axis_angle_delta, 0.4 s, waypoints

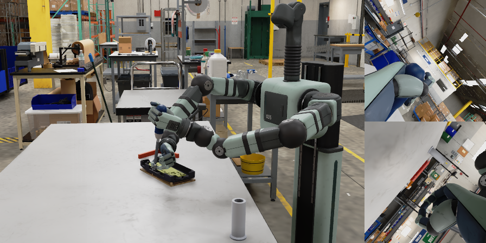R 679 62 118, 91 32 -24, -33 94 0, 0, tips 15 32 91, 16 42 92, 6 38 53, -8 36 47. L 691 63 331, 39 -81 43, -87 -48 -12, 0, tips 31 -53 86, 16 -30 65, 5 -27 63, -7 -23 59. Base. Camera 1215 1365 589, -43 -88 -22, -90 44 -1

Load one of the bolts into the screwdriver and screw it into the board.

right position: 0.0 -0.2 0.5; gripper: 0.0; thumb: 0.2 1.0 -0.5; index: 0.3 -1.1 -0.9; middle: 0.0 0.0 0.1; ring: 0.0 0.0 0.0
left position: 0.0 0.0 0.1; rotation: 0.95 0.30 -0.10 0.2; thumb: -0.3 -1.0 -0.6; index: 0.0 -0.7 -2.3; middle: 0.0 -0.9 -2.1; ring: -0.1 -1.3 -1.9
base: 0.0 0.0 0.0
